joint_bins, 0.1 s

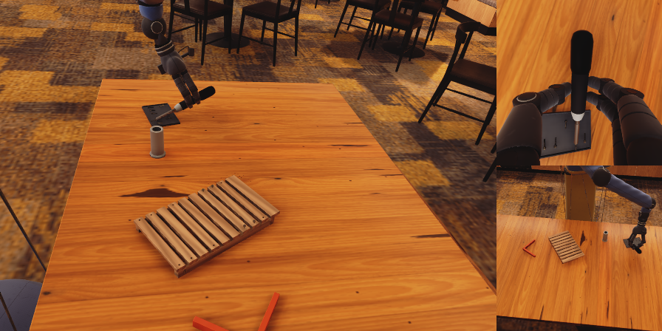R joints 83 -13 -122 71 -72 -20 -86, 787 191 67, 38 -25 -89, -13 -97 21, 23, tips 0 -23 176, 15 22 178, -15 22 177. Torso joints 854. Base. Camera 274 -962 708, 46 67 -58, 86 -50 10

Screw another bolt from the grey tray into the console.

128 128 128 128 128 128 128 14 128 128 128 128 128 128 128 128 128 128 128 128 128
